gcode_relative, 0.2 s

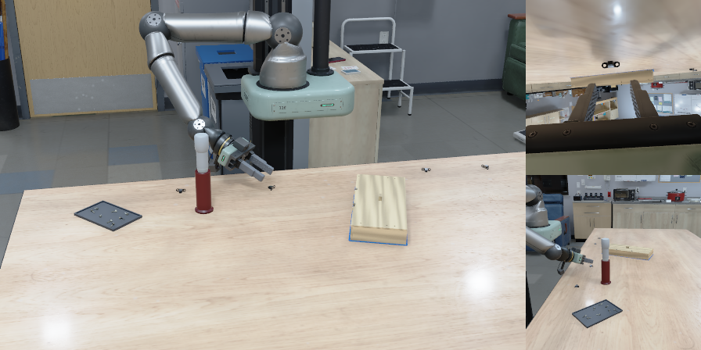R 351 -120 43, 57 71 -42, -78 63 0, 44. Base. Camera 2038 -454 771, -90 18 -39, 19 98 0

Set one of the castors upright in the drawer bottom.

G91 G1 X1.6 Y2.0 Z-2.5 A0.0 B0.0 C0.0 S20.3
